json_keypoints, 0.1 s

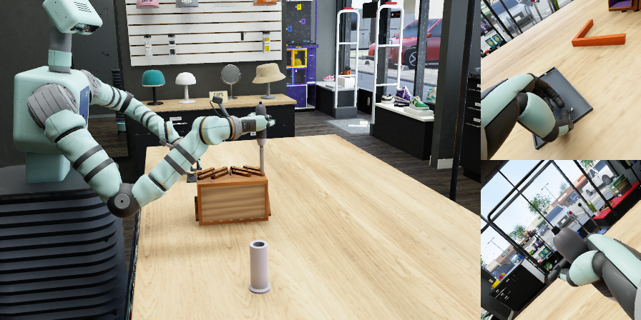R 653 -199 298, 59 81 1, 81 -59 -2, 0, tips 11 47 97, 18 25 96, 5 35 64. L 442 191 13, -7 -34 -94, -98 19 0, 0, tips 15 -30 91, 16 -48 92, 5 -36 62. Base. Camera 354 -1507 543, 16 95 -27, 99 -17 -3
{"right": {"points": [581.9, -295.2, 296.7, 644.9, -192.6, 298.6, 661.0, -204.4, 298.1], "thumb": [11.3, 47.2, 97.2], "index": [17.6, 24.9, 95.8], "middle": [5.0, 35.3, 64.1]}, "left": {"points": [450.1, 230.9, 126.0, 432.2, 192.5, 13.2, 451.8, 188.8, 13.2], "thumb": [15.0, -30.5, 90.8], "index": [15.7, -48.4, 92.1], "middle": [4.9, -36.3, 61.9]}, "base": [0.0, 0.0, 0.000]}

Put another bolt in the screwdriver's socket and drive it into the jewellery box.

{"right": {"points": [583.0, -295.8, 291.8, 645.6, -193.0, 294.9, 661.8, -204.8, 294.4], "thumb": [18.1, 58.5, 92.1], "index": [19.6, 17.7, 90.6], "middle": [5.1, 35.2, 60.7]}, "left": {"points": [449.7, 228.6, 121.3, 434.2, 189.1, 8.6, 454.0, 186.3, 8.7], "thumb": [15.0, -30.4, 90.8], "index": [15.5, -47.8, 91.4], "middle": [4.8, -36.3, 62.0]}, "base": [0.1, -0.1, 0.000]}
